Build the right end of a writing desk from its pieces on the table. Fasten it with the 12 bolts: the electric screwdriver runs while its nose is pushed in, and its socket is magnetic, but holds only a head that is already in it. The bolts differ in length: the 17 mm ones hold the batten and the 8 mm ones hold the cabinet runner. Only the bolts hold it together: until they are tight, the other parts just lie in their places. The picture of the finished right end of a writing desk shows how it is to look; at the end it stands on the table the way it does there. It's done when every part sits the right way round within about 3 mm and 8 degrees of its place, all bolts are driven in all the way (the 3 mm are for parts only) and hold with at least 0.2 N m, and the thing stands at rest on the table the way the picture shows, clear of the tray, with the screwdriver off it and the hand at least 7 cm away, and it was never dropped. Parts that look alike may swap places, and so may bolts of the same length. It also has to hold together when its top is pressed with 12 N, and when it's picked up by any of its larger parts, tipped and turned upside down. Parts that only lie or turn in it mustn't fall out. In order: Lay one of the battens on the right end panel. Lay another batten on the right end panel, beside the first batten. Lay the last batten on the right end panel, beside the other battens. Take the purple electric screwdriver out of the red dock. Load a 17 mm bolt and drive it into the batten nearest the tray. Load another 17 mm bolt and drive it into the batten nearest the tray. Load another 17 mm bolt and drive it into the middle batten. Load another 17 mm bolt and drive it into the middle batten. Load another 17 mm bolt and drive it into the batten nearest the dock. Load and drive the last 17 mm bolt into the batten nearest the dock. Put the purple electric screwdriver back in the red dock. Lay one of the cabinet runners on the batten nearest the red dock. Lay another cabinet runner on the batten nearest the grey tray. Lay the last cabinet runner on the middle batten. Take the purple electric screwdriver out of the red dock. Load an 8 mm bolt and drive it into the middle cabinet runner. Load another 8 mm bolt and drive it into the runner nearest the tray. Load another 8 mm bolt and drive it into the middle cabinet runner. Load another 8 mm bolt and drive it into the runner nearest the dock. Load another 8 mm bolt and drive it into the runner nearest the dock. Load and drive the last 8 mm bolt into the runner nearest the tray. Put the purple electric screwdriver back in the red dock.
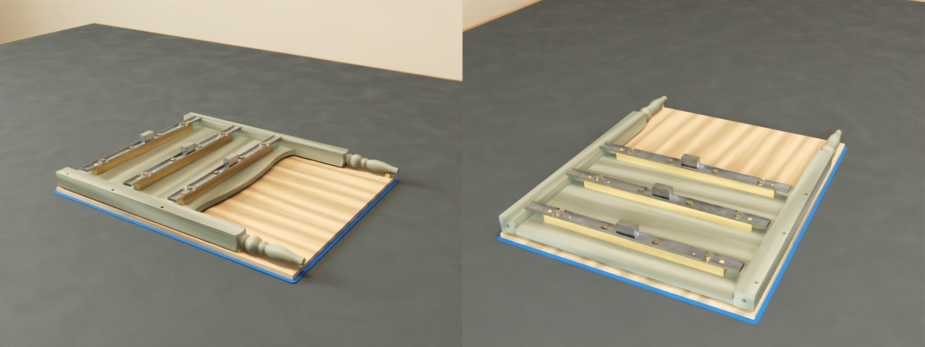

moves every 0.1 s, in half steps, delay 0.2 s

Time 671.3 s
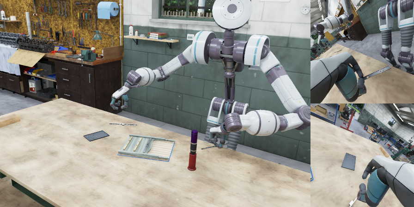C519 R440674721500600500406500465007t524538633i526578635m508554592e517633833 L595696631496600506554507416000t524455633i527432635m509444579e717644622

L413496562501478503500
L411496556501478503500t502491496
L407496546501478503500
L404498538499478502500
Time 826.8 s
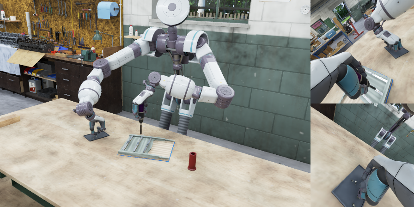C519 R407706680500600500560500580000t524544633i527573635m509554592e405608756 L480663664504600501572496570023t520470653i534428654m509426654e609628665

hold
hold
L500502500
L503508499m499518491
L504516500
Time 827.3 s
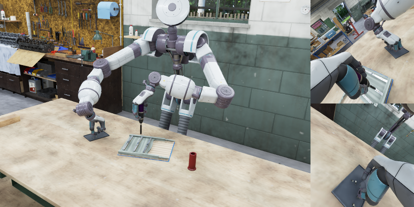C519 R407706680500600500560500580000t524544633i527573635m509554592e405608756 L480663664504600501572496570023t521470653i534428654m509426654e609628665

L504520500
L503518499
L500510500t505463487
L500504500
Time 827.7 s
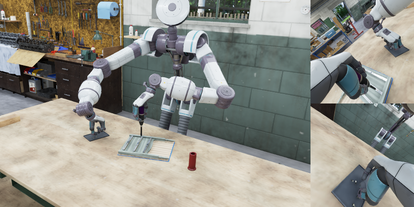C519 R407706680500600500560500580000t524544633i527573635m509554592e405608756 L480667664504600501572496570023t521470653i534428654m509426654e610629666

hold
L500498500
hold
hold
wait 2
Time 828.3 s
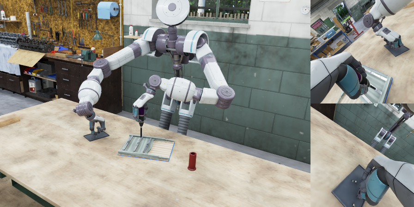C519 R407706680500600500560500580000t524544633i527573635m509554592e405608756 L480668664504600501572496570023t521470653i534428654m509426654e611630666

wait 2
L500498500
hold
L500500500
L500502500
L500506500
L500506500
L500504500
hold
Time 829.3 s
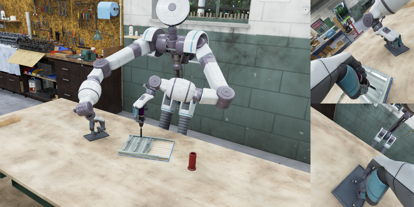C519 R407706680500600500560500580000t524544633i527573635m509554592e405608756 L480670664504600501572496570023t521470653i534428654m509426654e611631667

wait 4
L500500500
L500504500
L500508500
L502510501
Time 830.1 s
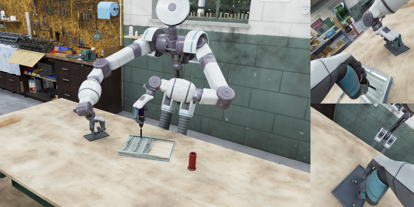C519 R407705680500600500560500580000t524544633i527573635m509554592e405608756 L480670664504600501572496570023t521470653i534428654m509426654e611631667

hold
L500504500
L500504500500500500500
hold
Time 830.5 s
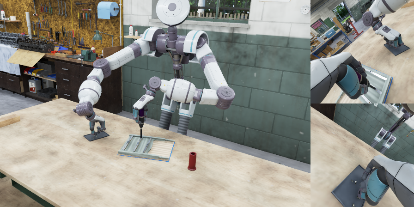C519 R407706681500600500560500580000t524544633i527573635m509554592e405608756 L480671664504600501572496570023t521470653i534428654m509426654e611631667

L502506501
hold
L500506500
hold
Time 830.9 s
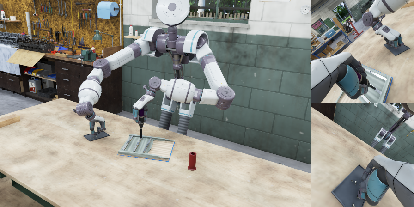C519 R407706681500600500560500580000t524544633i527573635m509554592e405608756 L480671664504600501572497570023t521470653i534428654m509426654e611631667

hold
hold
hold
L500506500
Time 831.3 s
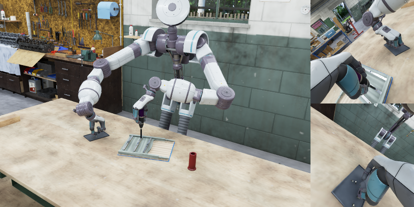C519 R407706681500600500560500580000t524544633i527573635m509554592e405608756 L480671664504600501572497570023t521470653i534428654m509426654e611631667

hold
hold
hold
hold
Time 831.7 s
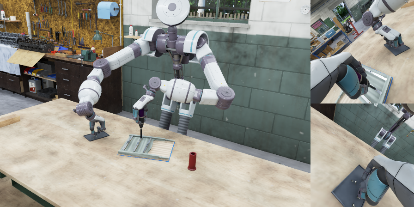C519 R407705681500600500560500580000t524544633i527573635m509554592e405608756 L480671664504600501572496570023t521470653i534428654m509426654e611631667

Le491586564
hold
hold
R498498499 L502506501
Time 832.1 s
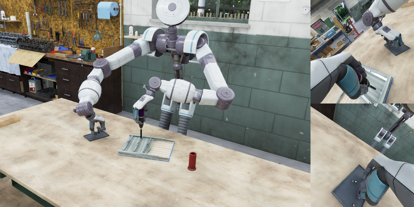C519 R407705680500600500560500580000t524544633i527573635m509554592e405608756 L480671664504600502572496569023t521470653i534428654m509426654e610641674

Lt504463487
hold
hold
L500508500
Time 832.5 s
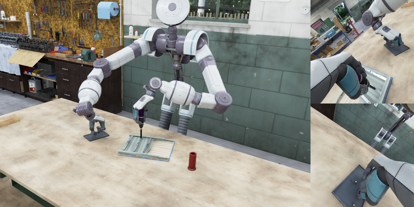C519 R407705681500600500560500580000t524544633i527573635m509554592e405608756 L480671664504600501572497570023t521470653i534428654m509426654e610642675

hold
hold
hold
hold
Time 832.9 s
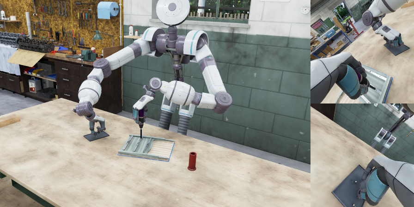C519 R407705681500600500560500580000t524544633i527573635m509554592e405608756 L480671664504600501572497570023t521470653i534428654m509426654e610642675

L502508501
hold
hold
hold
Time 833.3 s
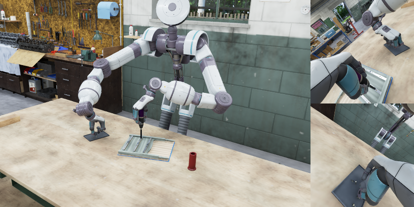C519 R407705681500600500560500580000t524544633i527573635m509554592e405608756 L480672664504600501572497570023t521470653i534428654m509426654e610642675

L500508500
Lm499517492
Lt502463487
Lt497463487i496520492m500515492
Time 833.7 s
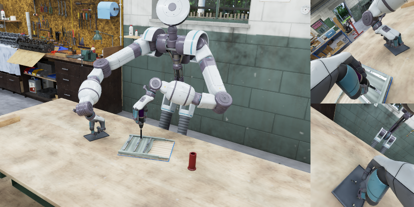C519 R407705681500600500560500580000t524544633i527573635m509554592e405608756 L480672664504600501572497570023t522470653i534428654m508426654e610642675

Lt497464487
Li496519493
Li496518493
Li496517493
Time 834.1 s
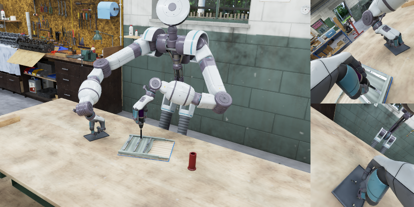C519 R407705681500600500560500580000t524544633i527573635m509554592e405608756 L480672664504600500571497570023t521470652i534428654m509426654e610642675

L502502501
L500494500
L500488500
L500486500
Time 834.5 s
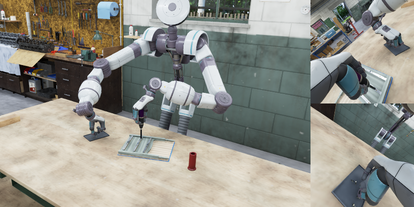C519 R407705681500600500560500580000t524544633i527573635m509554592e405608756 L480672664504600500572497570023t520471652i534428654m509426654e610642675

L500482500
hold
Lt504463488
hold
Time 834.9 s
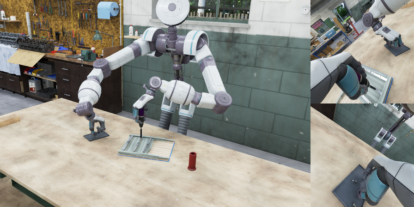C519 R407705680500600500560500580000t524544633i527573635m509554592e405608756 L480669664504600501572497570023t520470652i533428654m509425654e609641674

hold
hold
hold
L502498501
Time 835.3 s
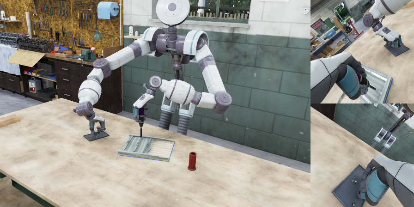C519 R407705680500600500560500580000t524544633i527573635m509554592e405608756 L480669664504600501572497570023t520471652i533428654m509425654e609641674

Lt505463487
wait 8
Lm498518491
Lt506463487
hold
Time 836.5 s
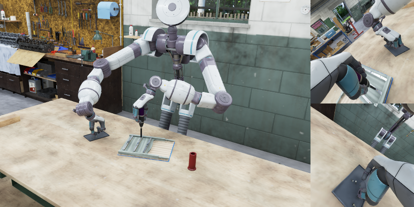C519 R407705680500600500560500580000t524544633i527573635m509554592e405608756 L480669664504600501572497570023t520471652i533428654m509425654e609641674

hold
hold
hold
hold
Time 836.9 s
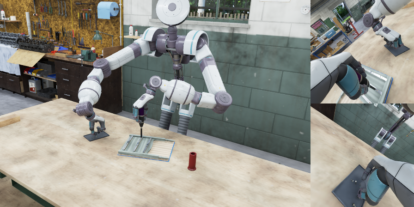C519 R407705680500600500560500580000t524544633i527573635m509554592e405608756 L480669664504600501572496570023t521471652i533428654m508426653e609641674

Lt504463487
hold
hold
hold
hold
Lt503463487
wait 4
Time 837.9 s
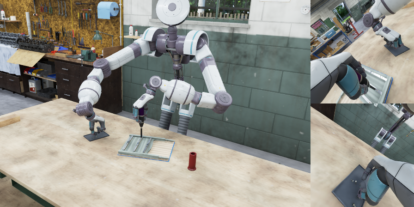C519 R407705680500600500560500580000t524544633i527573635m509554592e405608756 L480669664504600501572496570023t521471652i533428654m508426653e609641674

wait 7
Lt503463488
hold
hold
hold
R499500502
R491502505500502500500
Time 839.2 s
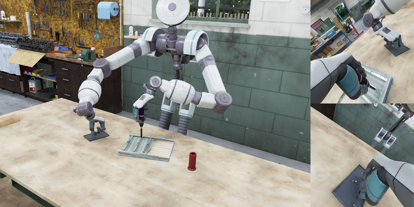C519 R407705680500600500560500580000t524544633i527573635m509554592e405608756 L480669664504600501572496570023t520471652i533428654m508426654e609641674

R483504508
R474504514500504500500
R470506517500506500500
R468506516500506500500
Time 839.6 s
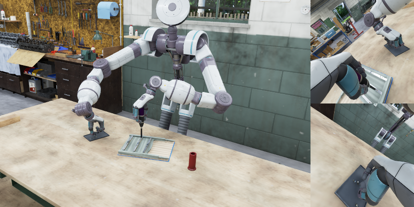C519 R405706682500600500561500579000t524544633i527573635m509554592e405608757 L480669664504600501572496570023t520471653i533428654m508426654e609641674

R476508513500506500500 Lt503463487
R486508507
R496510500
R501508498
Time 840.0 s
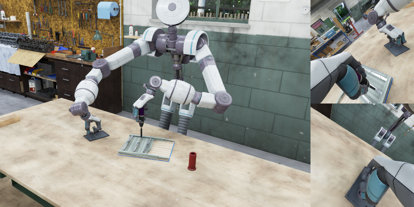C519 R399708685500600501564499576000t524544633i527573635m509554592e403609759 L480669664504600501572496570023t520471652i533428654m508426654e609641674

R500506500
hold
hold
R502500501
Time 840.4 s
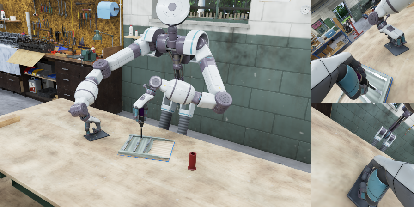C519 R399709685500600501564500576000t524544633i527573635m509554592e404610759 L480669664504600501572496570023t520471652i533428654m508426654e609641674

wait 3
R502500501
R502502501
hold
R500502500t500504500i500497500 Lm500517492
Rt500505500i501495500
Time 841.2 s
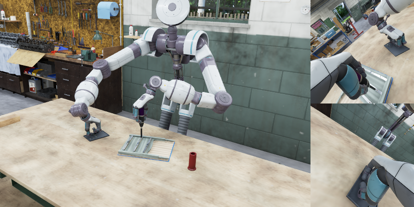C519 R399709685500600500564500577000t524544633i527572635m509554592e404610759 L480669664504600501572496570023t520471652i533428654m508426654e609641674

Rt500505500
Rt500504500i501496501
Rt500500499i499500500
R500502500t500502498i500498499m500500499
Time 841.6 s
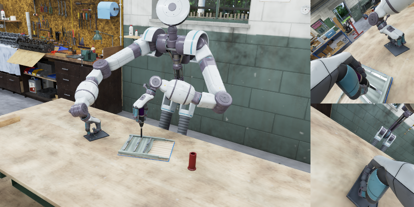C519 R399710685500600501564500576000t524549633i528568635m509554592e404610759 L480669664504600501572496570023t520471652i533428654m508426654e609641674

Rt500504498i500496498m500499496
Rt501505498i501495498
Ri501497499m500500496
Rt500502499i500498499m500500496
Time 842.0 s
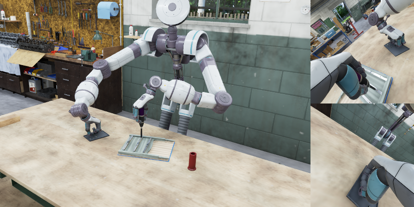C519 R399710685500600501564500576000t524550632i528566635m509554589e404610759 L480669664504600501572496570023t520471652i533428654m508426654e609641674

Rm500500496
hold
R500498500m500501499
R500494500
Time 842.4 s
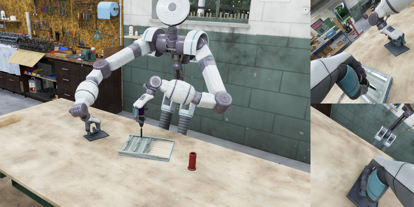C519 R399710685500600501564500576000t524550632i528566635m509554585e404610759 L480669664504600501572496570023t520471652i533428654m508426654e609641674

R500490500m500501501
R500488500
R500492500m500500501
hold
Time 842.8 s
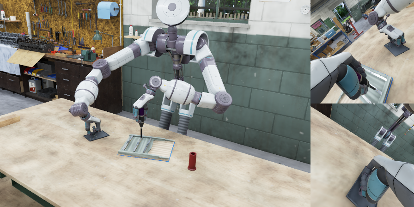C519 R399708685500600501564500577000t524550632i528566635m509555585e403610759 L480669664504600501572497570023t520471652i533428654m508426654e609641674

hold
Rm500500501
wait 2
R502498501
R503492499 L500494500
R505486498496504498500t501502499 L497488501
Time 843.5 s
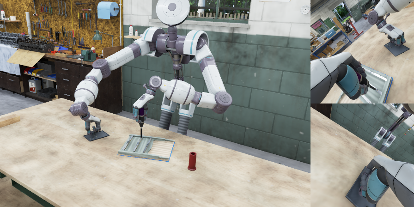C519 R399708685500600501564500577000t524550632i528566635m509555587e403610759 L480669664504600501572496570023t520471652i533428654m508426654e609641674

R510480498491510496500 L492474499
R513480499485516493500 L483460499501500498500
R520482496478524490500 L469442497504500495500
R524488495470532489500 L454432495508500493500
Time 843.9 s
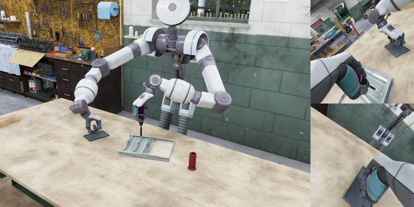C519 R401704684502600495569503572000t524550632i528566635m509555587e399608765 L479664663504600501572496570023t520471652i533428654m508426654e606641673

R526496496466538487500e459512596 L441428491509500491500
R528498495467540485500 L427432491509500489500
R532498492468542488500 L418438487510500487500
R536500492468544492500 L414452485513502486500
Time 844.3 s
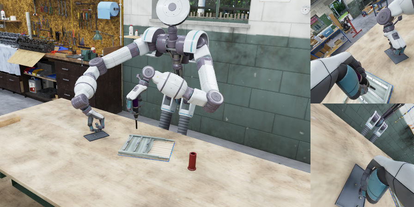C519 R406702682505597475584510554000t524550632i528566635m509555587e393610778 L469652662509599507571489569023t520470652i533428654m508426654e593638668

R539500491471546496500 L408468485514502484500
R540498489475548497500e487512577 L405488486514500484500
R541498488475548497500 L407510487513500486500
R543500489475548497500 L412530486512500488500
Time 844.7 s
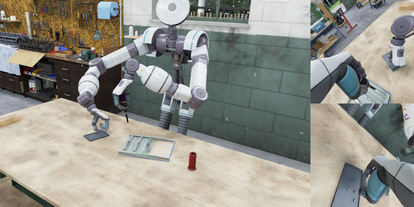C519 R414702678495589454597514517000t524550632i528566635m509555587e388614800 L448644659522596518569472566023t520470652i533428654m508426654e561629664

R542502490472546498500 L418548487509500489500e417482518
R540500489470544498500 L426556489507500490500
R535500490471540496500 L445552491505500494500e456478504
R535500491474534495500 L461548493503500497500i497516493e476478496
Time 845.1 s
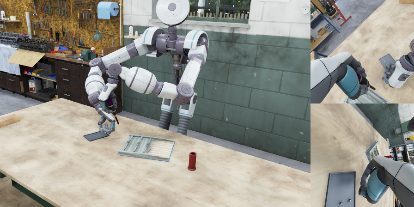C519 R422702675478580444597513481000t525550632i528566634m509555587e387617811 L431652656531591527566459563023t520470652i533428654m508426654e541625668

R535500491474530495500e527558543 L477536492
R533498491475528497500 L486526496
R531502494477530498500 L494518499499500502500
R528500491477530498500e575606547 L496510500
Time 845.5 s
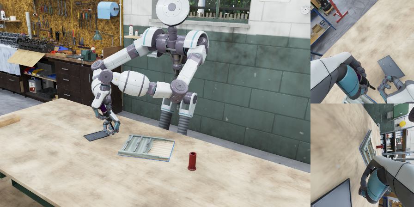C519 R428701673467571438590505457000t525550632i528566634m509555587e392627819 L425661655533590528565457562023t520470652i533428654m508426654e537622668

R528504491477532498500e589612545
R529500489475534497500e608618542
R532504492475534497500
R530500492476534500500
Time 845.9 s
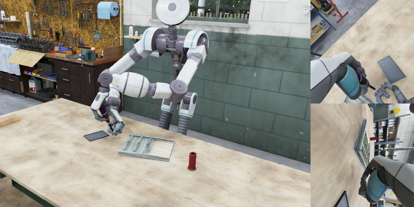C519 R433701671456563436580495440000t525550632i528566634m509555587e403643826 L424662655533590528566457562023t520470652i533428654m508426654e536623668

R522504495480528500500
R515504496486520502500t500502499
R505502498492512503500
hold
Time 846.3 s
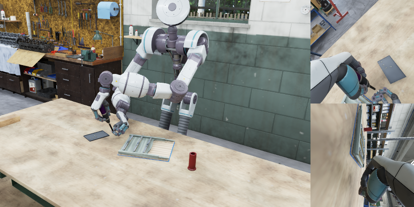C519 R437700669444555438566484427000t525550632i528566634m509555587e429666833 L425662655532590528566457562023t520470652i533428654m508426654e537623668

L500500500
hold
hold
hold
